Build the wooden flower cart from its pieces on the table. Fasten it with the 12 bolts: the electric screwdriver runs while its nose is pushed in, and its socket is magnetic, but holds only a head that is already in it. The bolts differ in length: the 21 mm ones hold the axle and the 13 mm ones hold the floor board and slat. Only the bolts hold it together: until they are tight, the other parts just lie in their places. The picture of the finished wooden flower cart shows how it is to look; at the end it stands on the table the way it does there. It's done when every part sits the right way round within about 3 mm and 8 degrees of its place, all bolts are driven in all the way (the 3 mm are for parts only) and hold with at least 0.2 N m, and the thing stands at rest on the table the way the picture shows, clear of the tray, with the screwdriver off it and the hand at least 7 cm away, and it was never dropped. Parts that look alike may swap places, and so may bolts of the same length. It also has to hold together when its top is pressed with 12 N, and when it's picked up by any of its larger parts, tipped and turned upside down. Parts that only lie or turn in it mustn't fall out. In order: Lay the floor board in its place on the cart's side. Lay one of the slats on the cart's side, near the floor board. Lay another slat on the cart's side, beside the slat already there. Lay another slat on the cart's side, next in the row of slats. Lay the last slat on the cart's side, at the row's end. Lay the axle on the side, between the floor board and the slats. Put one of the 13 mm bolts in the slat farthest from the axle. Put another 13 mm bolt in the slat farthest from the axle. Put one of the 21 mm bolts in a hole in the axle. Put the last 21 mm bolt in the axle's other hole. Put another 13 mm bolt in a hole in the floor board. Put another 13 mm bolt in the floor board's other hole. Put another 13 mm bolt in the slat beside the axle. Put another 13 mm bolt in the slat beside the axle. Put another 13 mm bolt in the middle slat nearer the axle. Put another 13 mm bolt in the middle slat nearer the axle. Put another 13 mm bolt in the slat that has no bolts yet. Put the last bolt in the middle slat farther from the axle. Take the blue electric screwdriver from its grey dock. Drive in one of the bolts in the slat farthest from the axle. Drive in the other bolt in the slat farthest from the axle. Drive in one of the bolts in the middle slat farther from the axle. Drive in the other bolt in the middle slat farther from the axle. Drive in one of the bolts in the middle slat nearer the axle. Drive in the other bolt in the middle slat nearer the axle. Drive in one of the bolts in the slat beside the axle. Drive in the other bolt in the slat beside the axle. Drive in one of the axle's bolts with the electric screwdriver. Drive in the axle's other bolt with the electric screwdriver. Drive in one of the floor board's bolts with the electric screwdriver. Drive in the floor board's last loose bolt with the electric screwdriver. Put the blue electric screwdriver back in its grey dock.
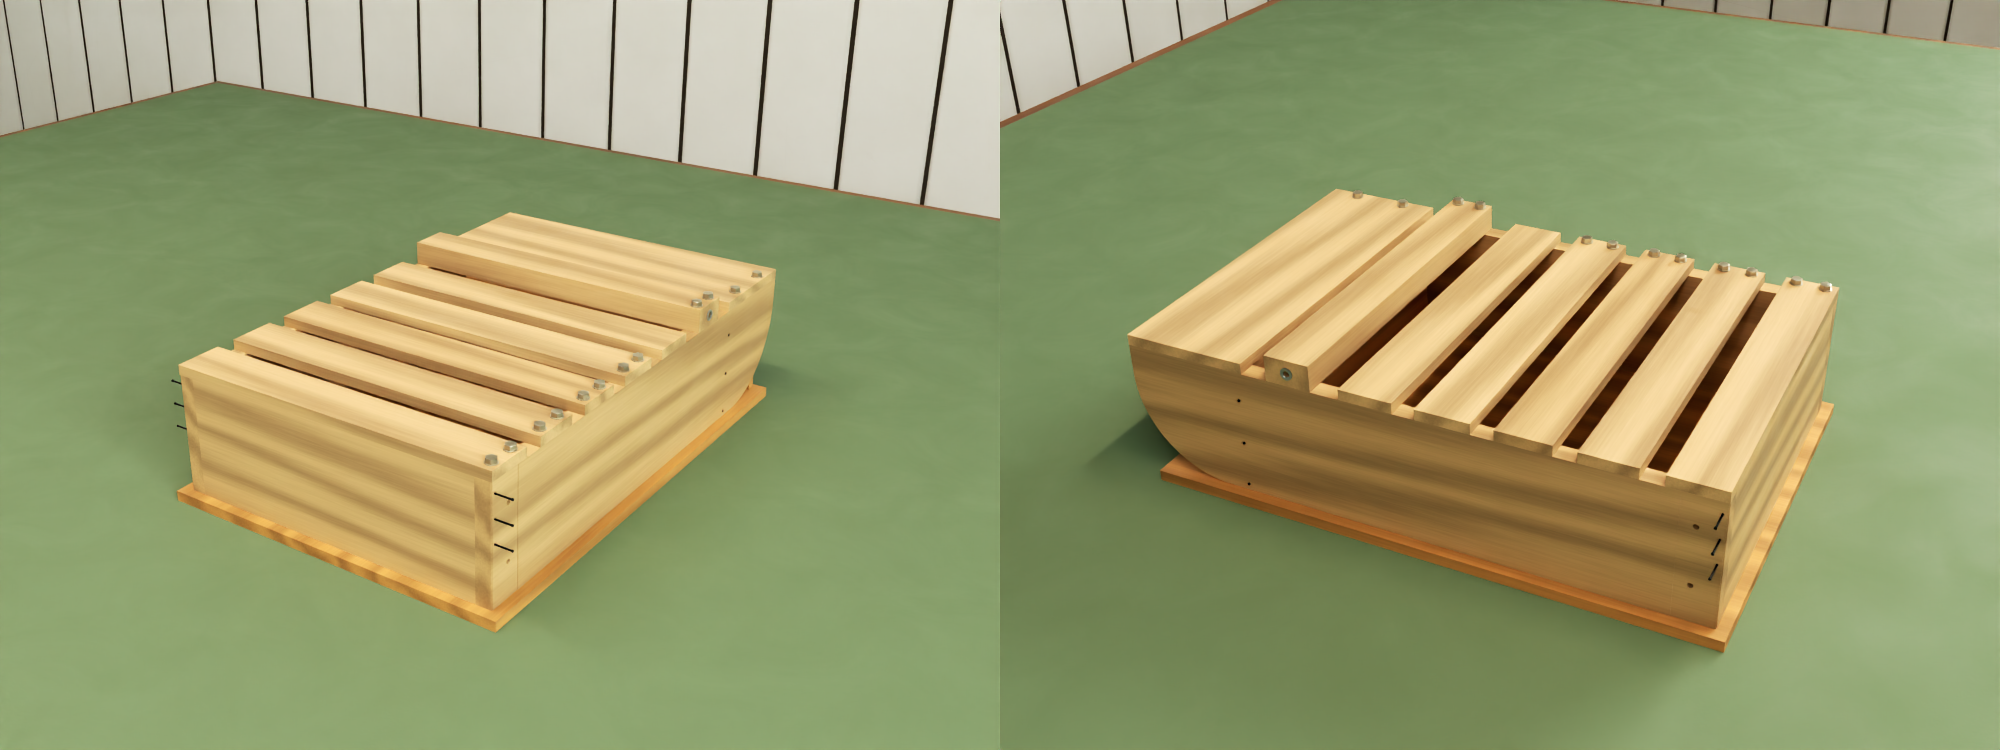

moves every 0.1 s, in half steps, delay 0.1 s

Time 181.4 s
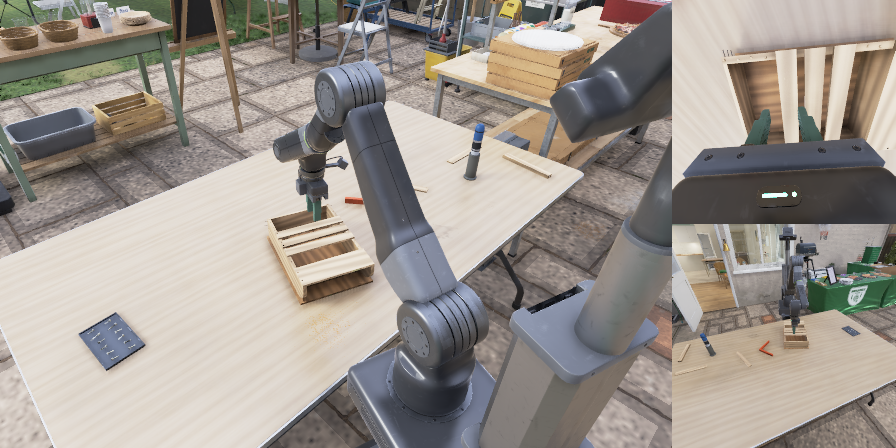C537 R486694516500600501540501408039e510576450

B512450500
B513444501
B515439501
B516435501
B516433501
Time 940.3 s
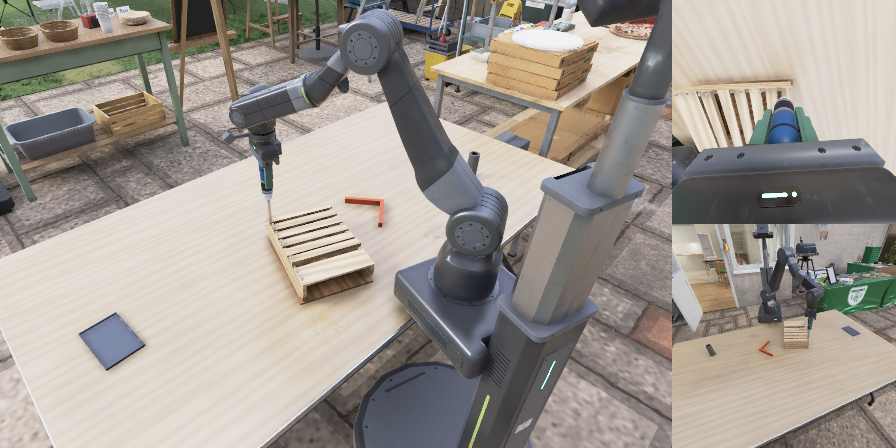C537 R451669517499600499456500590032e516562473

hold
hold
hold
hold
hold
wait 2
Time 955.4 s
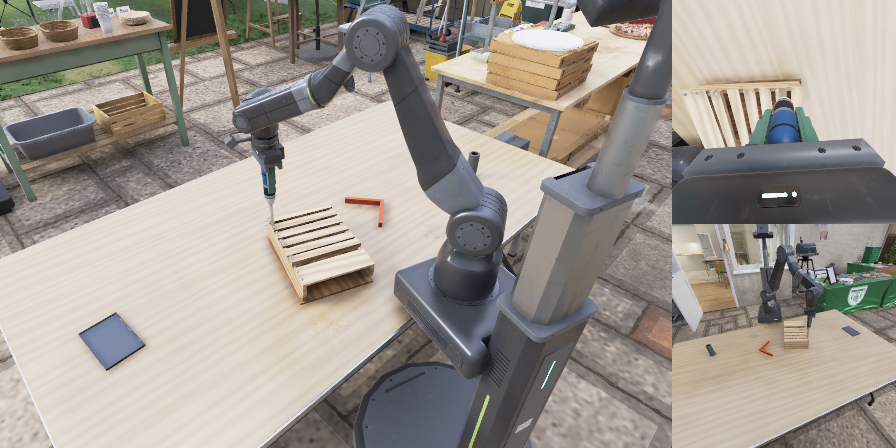C537 R454669512499600499456500590032e519559470

hold
hold
hold
hold
hold
hold
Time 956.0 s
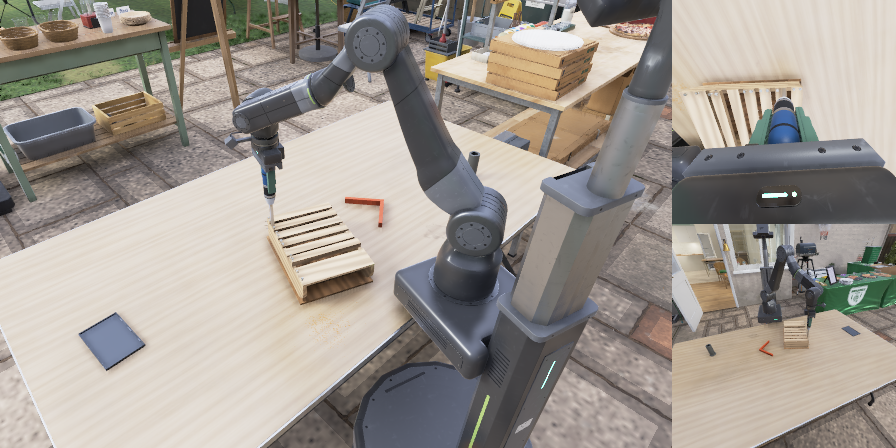C537 R454669512499600499456500590032e519559470

hold
hold
hold
hold
hold
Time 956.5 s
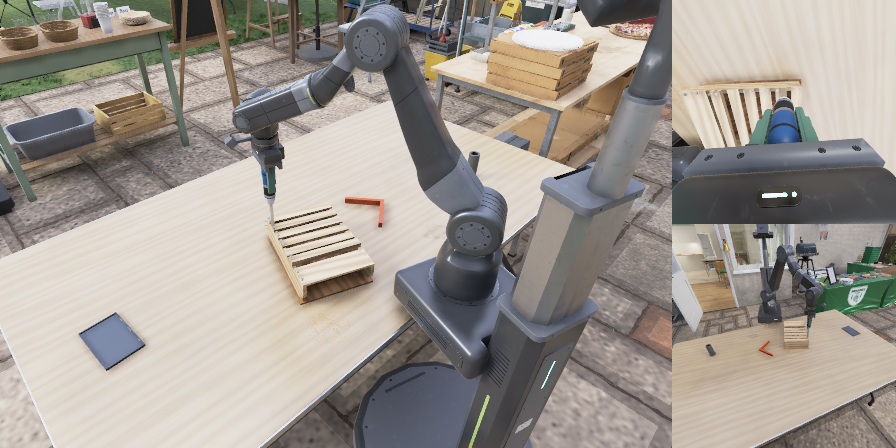C537 R454669512499600499456500590032e519559470

hold
hold
hold
hold
hold
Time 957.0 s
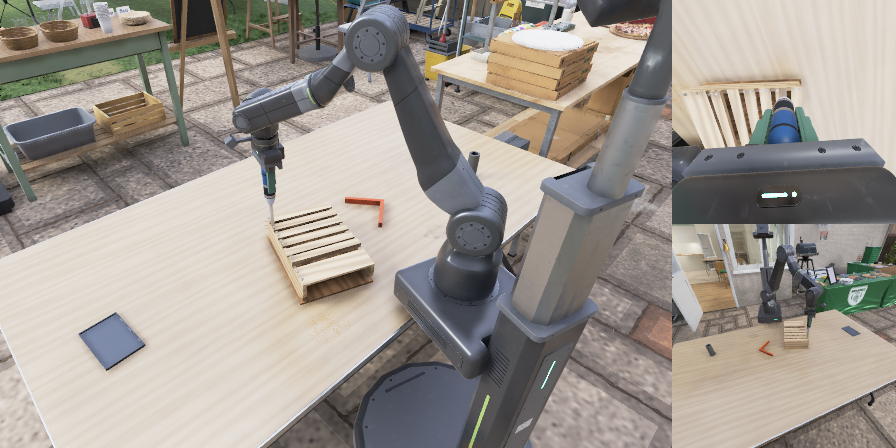C537 R454669512499600499456500590032e519559470

R503502500
R503494500
R503484498
R507478492
R510478483
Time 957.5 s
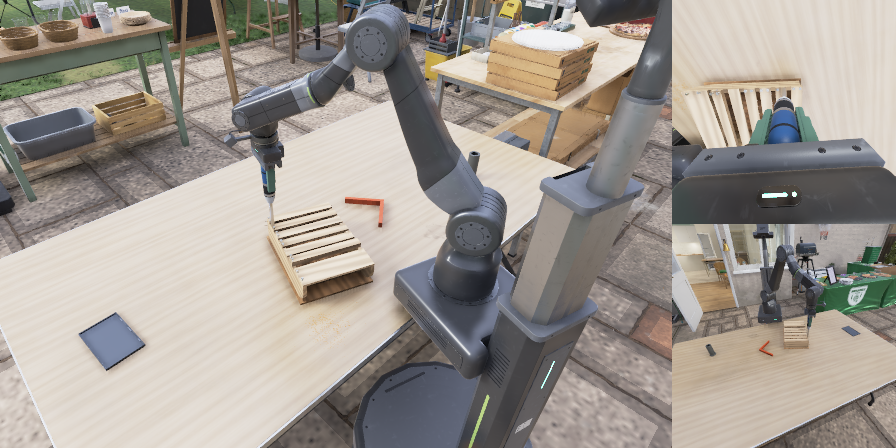C537 R454668512499600499456500590032e519559469

R512486479
R508496484
R506500491
R504502495
R503502498
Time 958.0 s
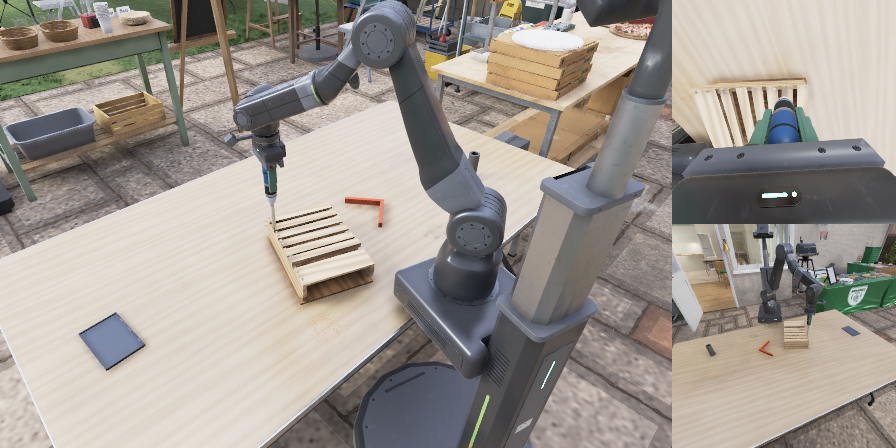C537 R455666508499600499456501590032e522557467

R502502499
R502502499
hold
hold
hold
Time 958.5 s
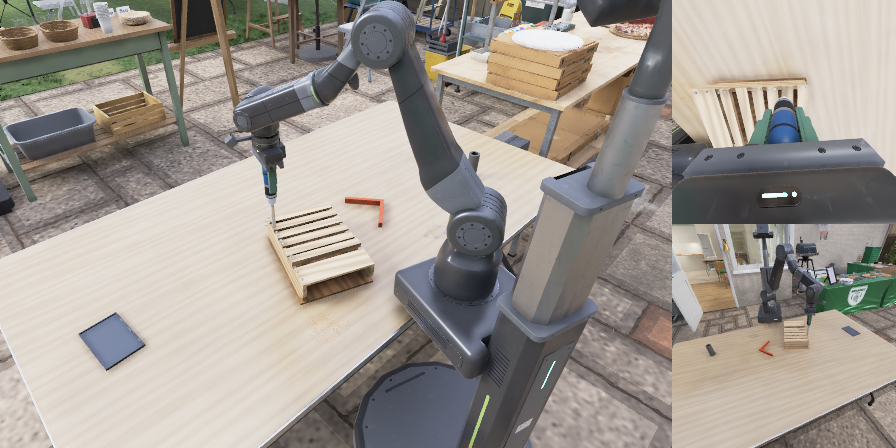C537 R455666508500600499456500590032e521557467

hold
hold
hold
hold
hold
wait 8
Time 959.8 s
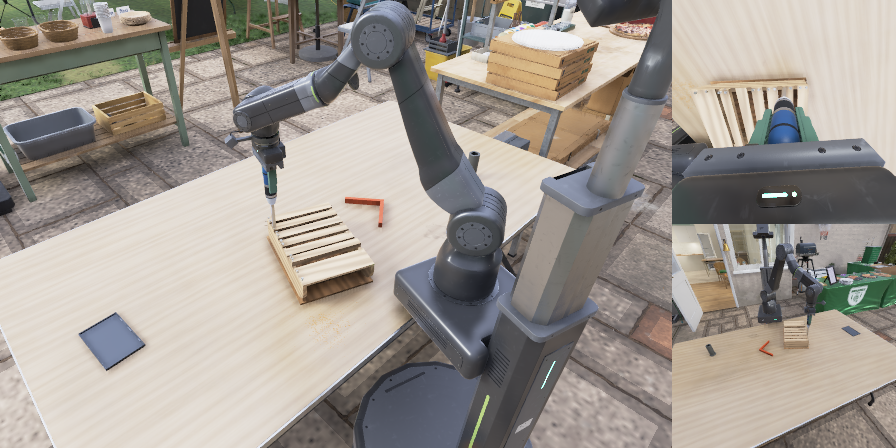C537 R455666508500600499456500590032e521557467

hold
hold
hold
hold
hold
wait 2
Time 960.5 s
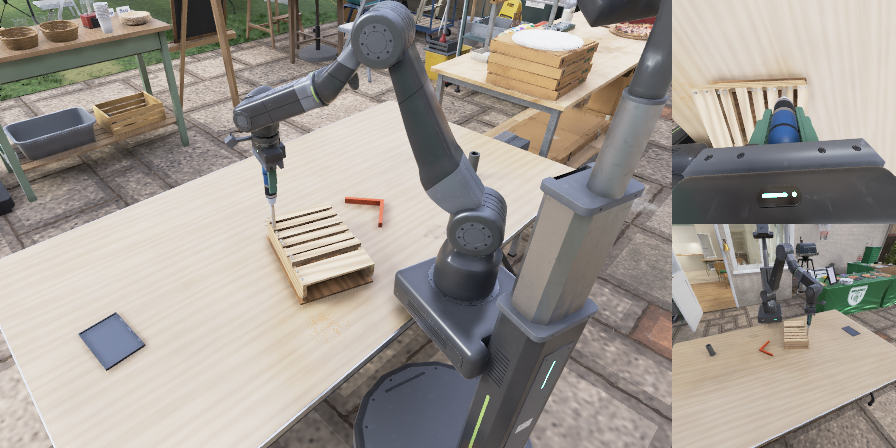C537 R455666508500600499456500590032e521557467

hold
hold
hold
hold
hold
hold
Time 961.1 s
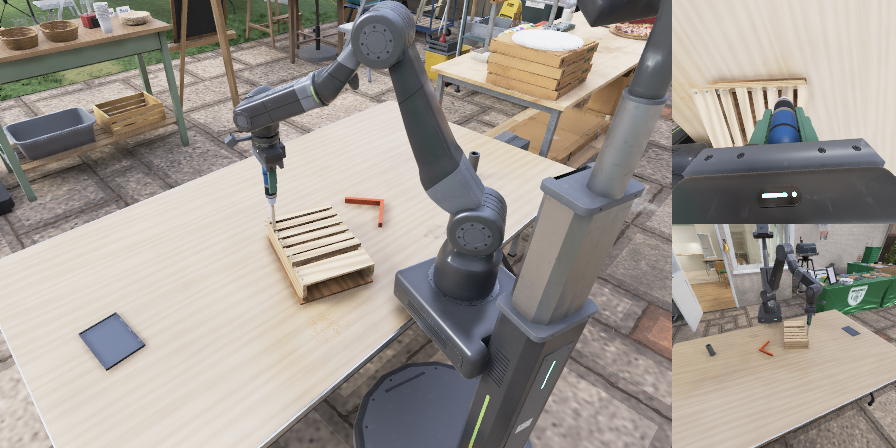C537 R455666508500600499456500590032e521557467

hold
hold
hold
hold
hold
R501504502
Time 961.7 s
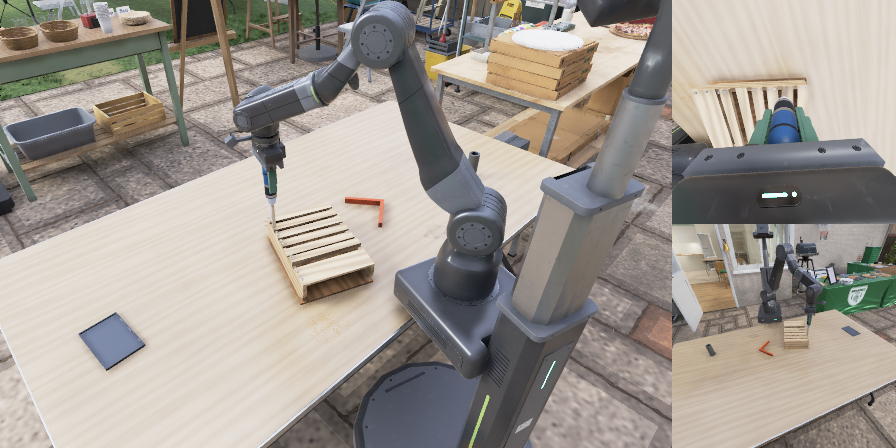C537 R455666508500600499456500590032e521557467

R501506502
R501506502
R502506499
hold
R504506499
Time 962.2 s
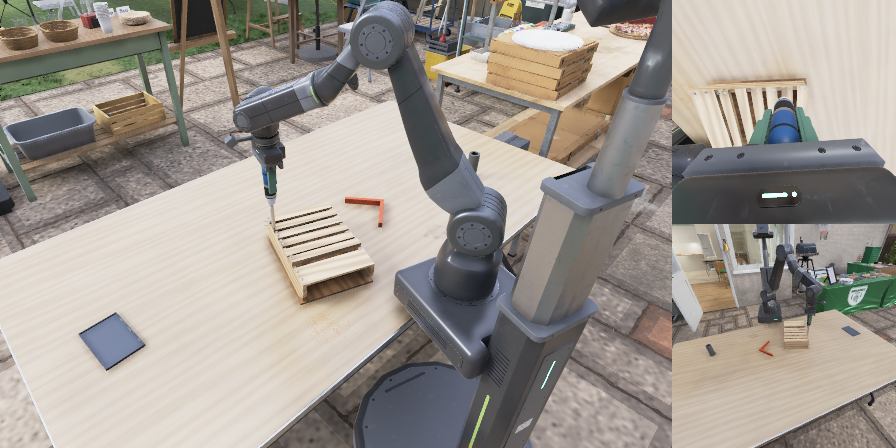C537 R455667508499600500456500590032e521557467

hold
hold
R500508497
hold
hold
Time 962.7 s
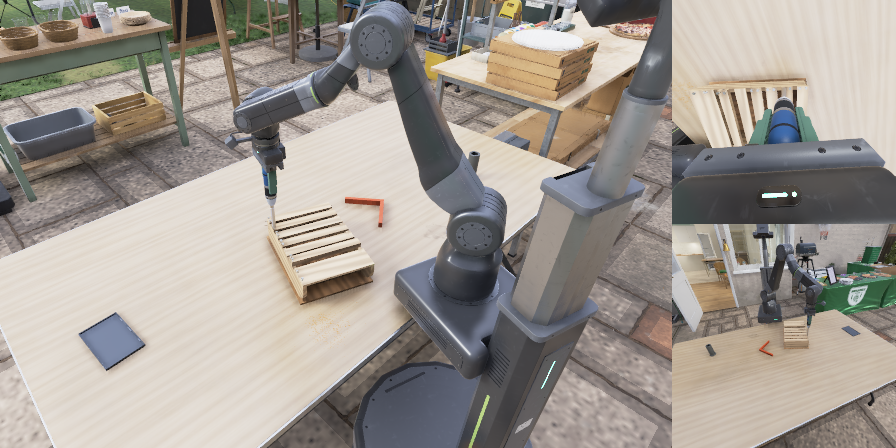C537 R455668508499600499456500590032e521557467

hold
R503506498
hold
R502506499
R502506499
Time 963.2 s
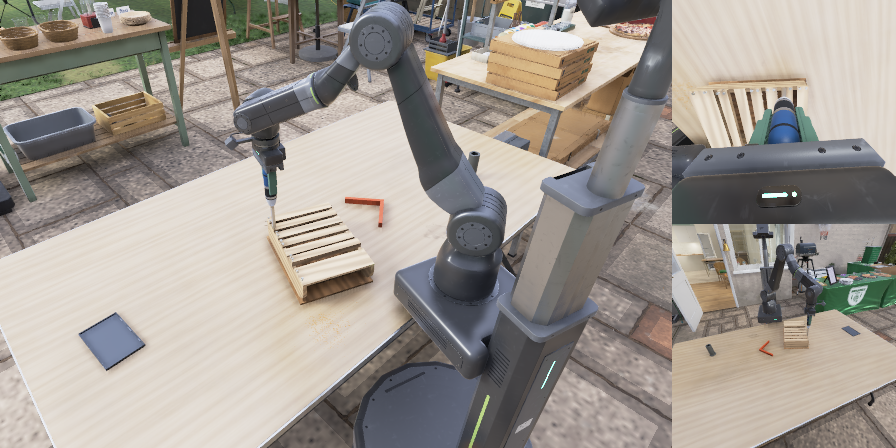C537 R455668508499600500456500590032e520557467

hold
R502508499
hold
hold
hold
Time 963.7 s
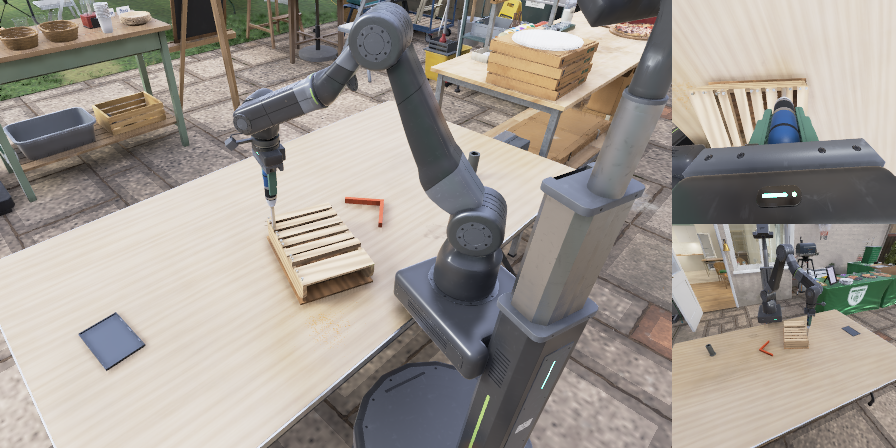C537 R455668508500600499456500590032e520558468

hold
hold
R503508498
hold
hold
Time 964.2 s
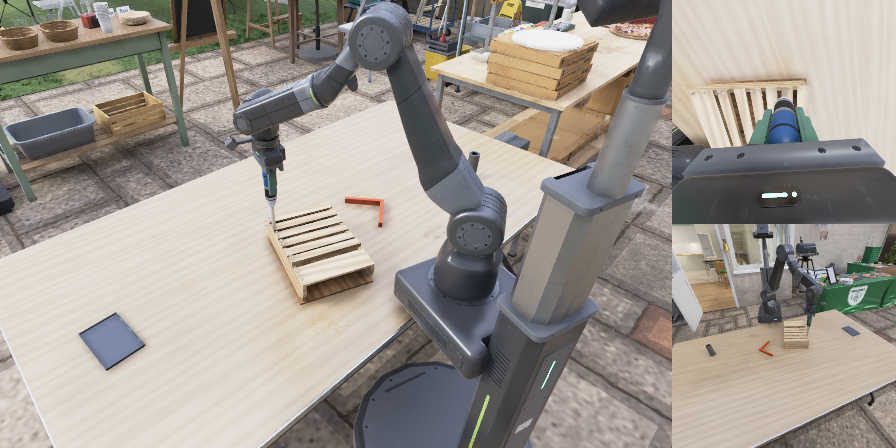C537 R455669508499600500456500590032e520558468

R502506499
hold
R502508499
hold
hold
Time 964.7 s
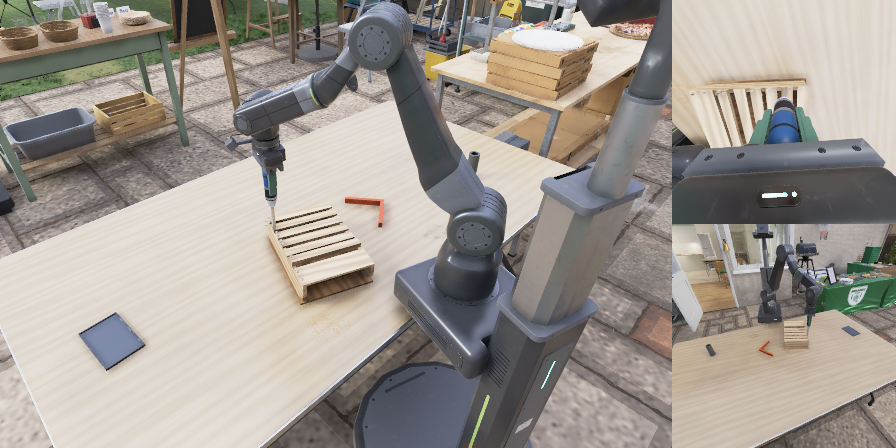C537 R455669508500600500456500590032e520558468

hold
hold
R502508499
hold
hold
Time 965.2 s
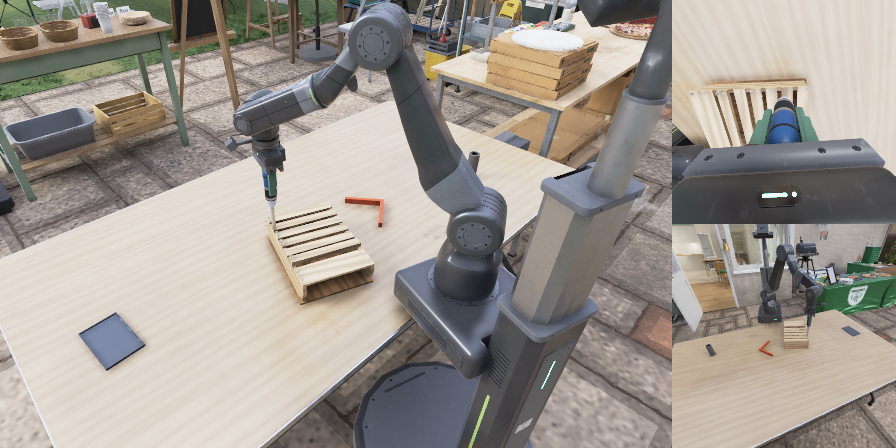C537 R455669508500600499456500590032e520558468

hold
hold
R502508499
hold
hold
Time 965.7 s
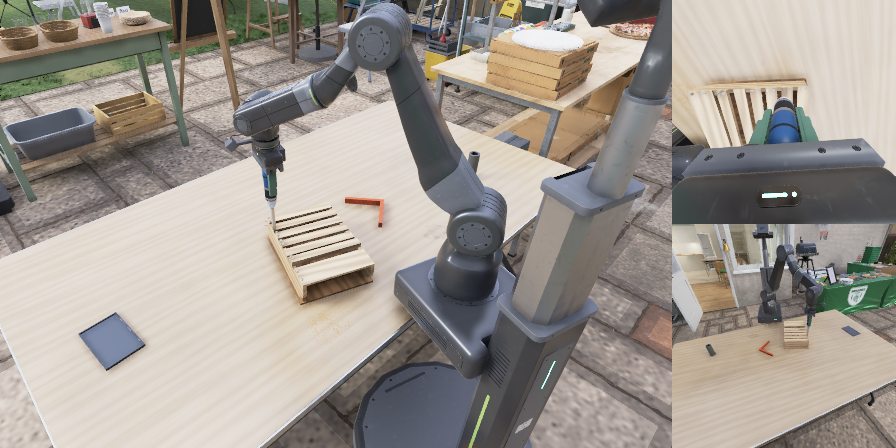C537 R455669508500600499456500590032e520558468

hold
hold
R503508498
hold
hold
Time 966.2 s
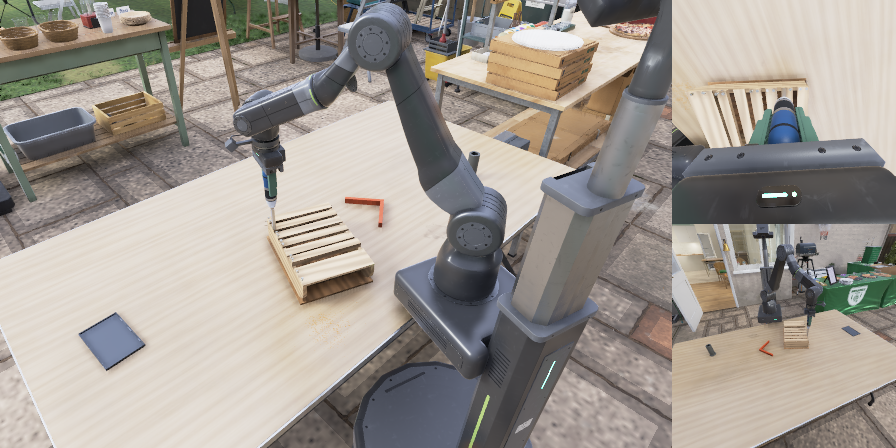C537 R455669508499600500456500590032e520558468

R502508499
hold
hold
hold
hold
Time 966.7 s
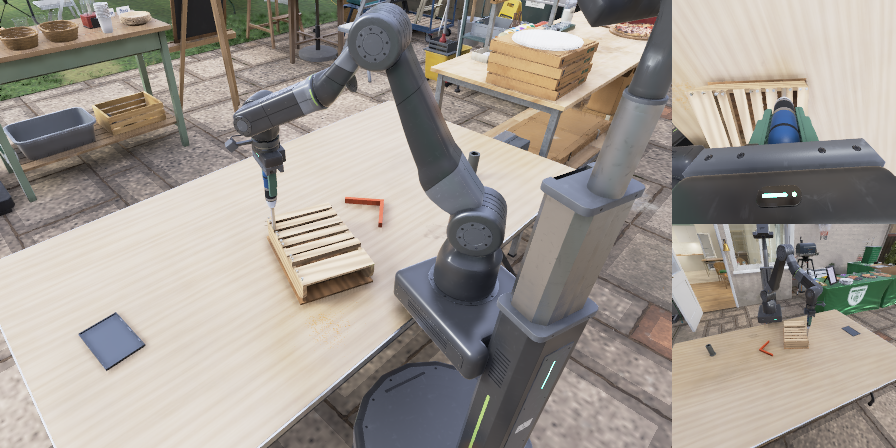C537 R455669508500600500456500590032e520558468

hold
hold
hold
hold
hold
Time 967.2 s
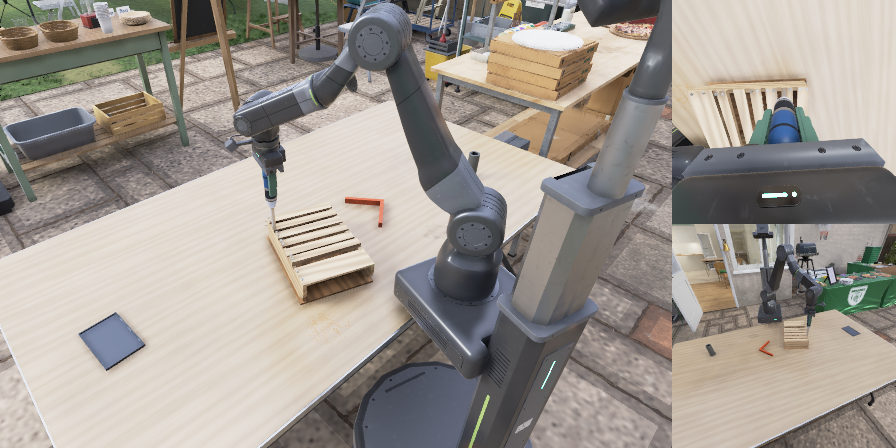C537 R455669508500600500456500590032e520558468

hold
hold
hold
hold
hold
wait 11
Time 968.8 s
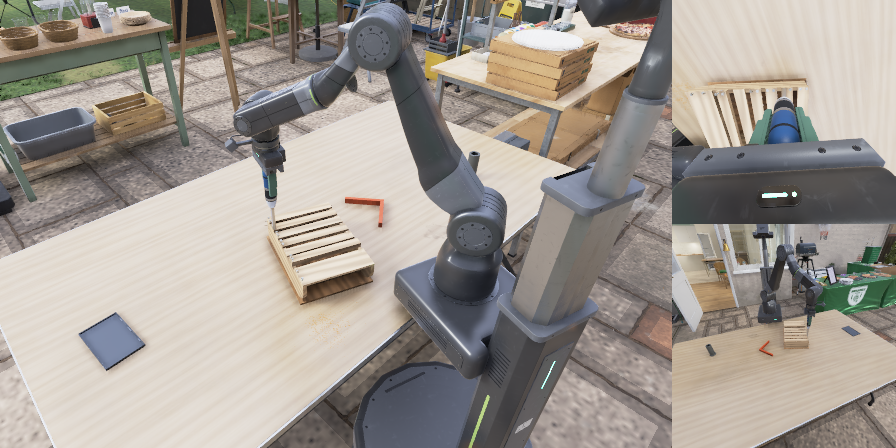C537 R455669508500600500456500590032e520558468

hold
hold
hold
hold
hold
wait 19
